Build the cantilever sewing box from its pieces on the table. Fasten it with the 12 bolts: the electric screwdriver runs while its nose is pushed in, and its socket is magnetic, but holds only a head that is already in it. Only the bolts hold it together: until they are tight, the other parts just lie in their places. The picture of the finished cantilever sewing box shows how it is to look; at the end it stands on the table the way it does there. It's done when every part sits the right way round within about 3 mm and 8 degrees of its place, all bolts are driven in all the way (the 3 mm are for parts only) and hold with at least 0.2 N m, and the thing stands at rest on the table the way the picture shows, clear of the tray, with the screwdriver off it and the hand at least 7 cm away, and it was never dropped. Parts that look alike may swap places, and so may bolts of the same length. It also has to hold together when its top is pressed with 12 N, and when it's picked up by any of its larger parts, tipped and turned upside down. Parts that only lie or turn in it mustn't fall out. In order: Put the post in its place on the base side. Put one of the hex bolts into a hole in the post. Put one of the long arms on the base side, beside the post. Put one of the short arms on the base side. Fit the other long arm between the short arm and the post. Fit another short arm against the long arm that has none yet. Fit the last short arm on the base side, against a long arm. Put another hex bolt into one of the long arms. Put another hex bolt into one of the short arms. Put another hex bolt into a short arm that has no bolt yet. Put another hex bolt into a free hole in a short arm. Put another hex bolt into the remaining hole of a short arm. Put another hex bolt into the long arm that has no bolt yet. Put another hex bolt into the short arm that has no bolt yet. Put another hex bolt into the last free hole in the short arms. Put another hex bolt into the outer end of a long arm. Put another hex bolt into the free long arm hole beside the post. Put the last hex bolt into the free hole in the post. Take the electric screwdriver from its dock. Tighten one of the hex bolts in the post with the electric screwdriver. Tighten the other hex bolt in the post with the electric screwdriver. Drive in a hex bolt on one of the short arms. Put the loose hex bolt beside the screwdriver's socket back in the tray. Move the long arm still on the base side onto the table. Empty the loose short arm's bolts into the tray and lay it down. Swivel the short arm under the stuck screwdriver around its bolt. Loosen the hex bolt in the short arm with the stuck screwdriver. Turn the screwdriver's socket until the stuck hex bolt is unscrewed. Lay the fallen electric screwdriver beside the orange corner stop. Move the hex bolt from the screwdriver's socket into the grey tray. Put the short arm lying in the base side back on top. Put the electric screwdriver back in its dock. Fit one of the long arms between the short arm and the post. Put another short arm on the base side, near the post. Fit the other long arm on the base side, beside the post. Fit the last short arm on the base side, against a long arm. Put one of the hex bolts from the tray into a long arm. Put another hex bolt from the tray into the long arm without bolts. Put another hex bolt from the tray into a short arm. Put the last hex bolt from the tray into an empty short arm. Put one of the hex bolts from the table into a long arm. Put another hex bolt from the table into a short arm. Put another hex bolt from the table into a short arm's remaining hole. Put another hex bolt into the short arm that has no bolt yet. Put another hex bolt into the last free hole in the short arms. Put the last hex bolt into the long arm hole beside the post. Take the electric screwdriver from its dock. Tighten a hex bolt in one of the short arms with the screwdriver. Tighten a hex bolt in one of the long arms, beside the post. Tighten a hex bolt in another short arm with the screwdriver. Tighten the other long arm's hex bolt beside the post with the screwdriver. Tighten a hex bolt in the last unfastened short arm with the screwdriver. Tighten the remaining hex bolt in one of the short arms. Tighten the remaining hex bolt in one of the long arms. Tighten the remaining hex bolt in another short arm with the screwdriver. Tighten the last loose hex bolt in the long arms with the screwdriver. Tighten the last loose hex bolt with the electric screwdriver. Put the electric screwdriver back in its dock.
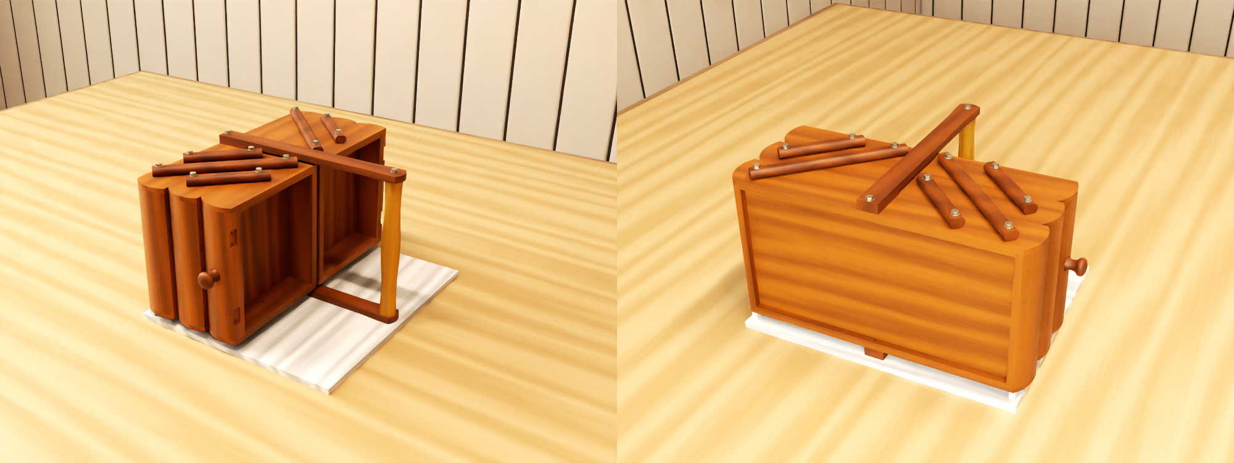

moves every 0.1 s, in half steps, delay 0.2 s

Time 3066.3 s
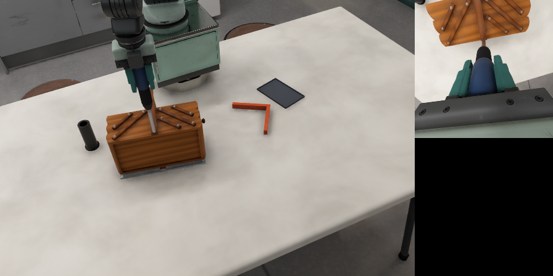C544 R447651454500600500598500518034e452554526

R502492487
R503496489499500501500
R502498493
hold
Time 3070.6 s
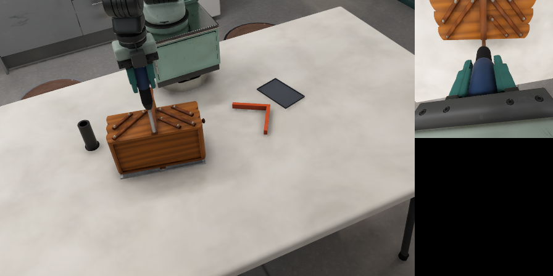C544 R448650454500600499592500540034e451554527

R500500500501498499500
R501498499500524500500
R500498500500536500500
R500500500500538500500
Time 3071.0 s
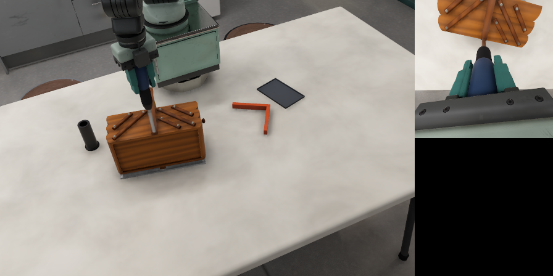C544 R448651454500600500587500550034e451554526

R500500500500540500500
R501500501500534500500
R500500500499520499500
hold
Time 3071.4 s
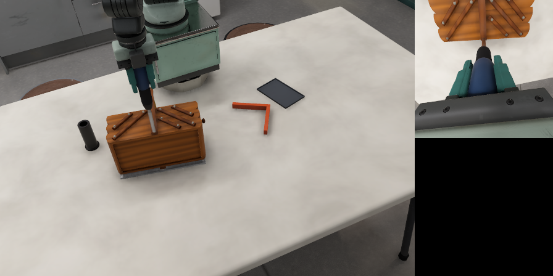C544 R448651454500600500597500523034e452554526

hold
hold
hold
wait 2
R500500500500504500500
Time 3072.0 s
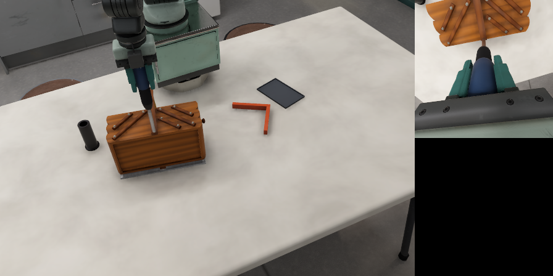C544 R448651454500600499598500517034e453554526

R500500500500518500500
R500500500499532499500
R500500500499536499500
R500500500500538500500
R500500500500538500500
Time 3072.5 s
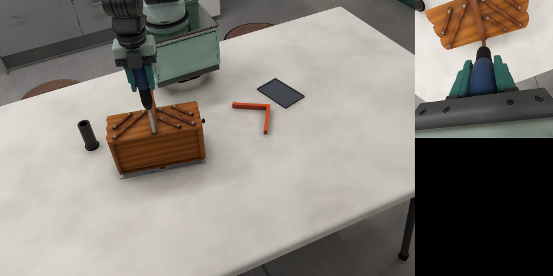C544 R448651454500600499600500501034e453554527

R500500500500538500500
R500500500500538500500
R500500500499530501500
R500500500500502500500
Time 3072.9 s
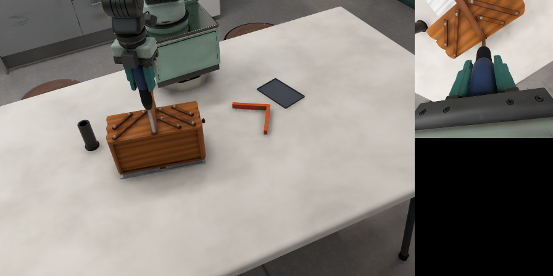C544 R447651454500600499596500472034e455554526

R500500500500474500500
R500498500500462500500
R500498500500462500500
R500498500500462500500
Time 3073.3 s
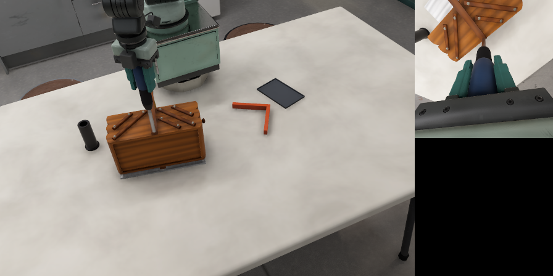C544 R448651454499600499597500476034e455554526

R500498500500462500500
R499498499500462500500
R500500500500464500500
R500500500500480500500
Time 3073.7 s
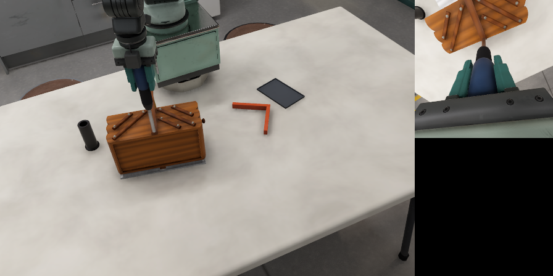C544 R448651454500600499600500505034e453554526

R500500500500494500500
hold
hold
hold
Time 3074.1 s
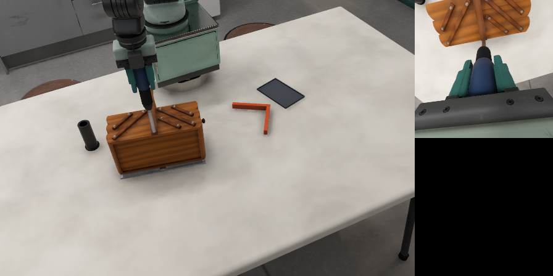C544 R448651454500600499598500518034e452554526

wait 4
R500500500499500501500
R500502500
R500506500
R500508500
R500508500
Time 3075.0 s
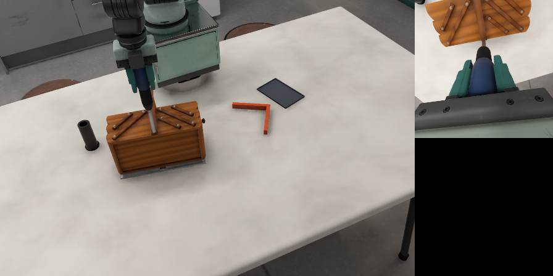C544 R448651454500600499598500517034e453554526

hold
R500508500
hold
hold
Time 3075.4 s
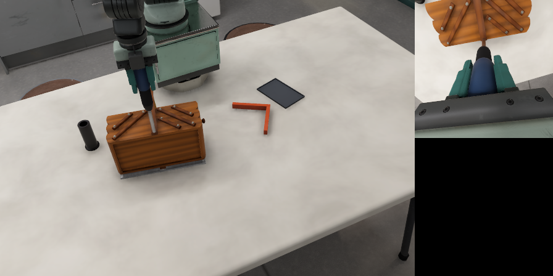C544 R448652454500600499598501518034e453554526

hold
hold
hold
R500508500
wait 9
R500504500
R500500500
R500498500
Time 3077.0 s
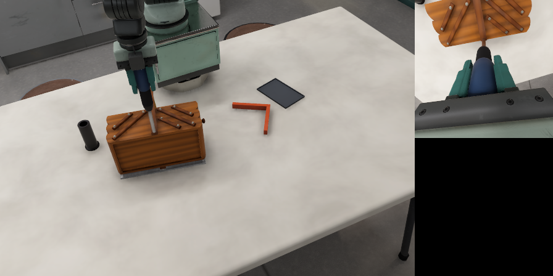C544 R448652454500600499598501518034e453554526

R500496500
R500494500
R500490500
R500488500
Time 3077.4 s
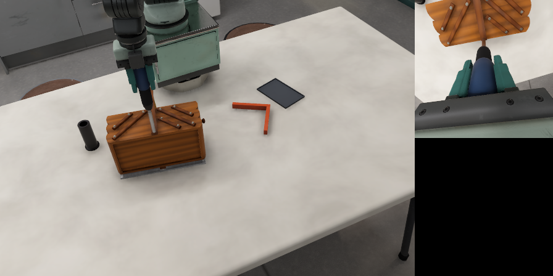C544 R448651454500600499598501518034e453554527

hold
hold
hold
hold
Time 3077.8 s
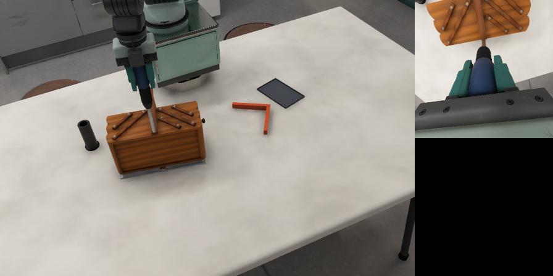C544 R448650454499600499598501517034e453554527

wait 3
R499494501
R497484506
R495478518
R493484545
R489496573501500499500
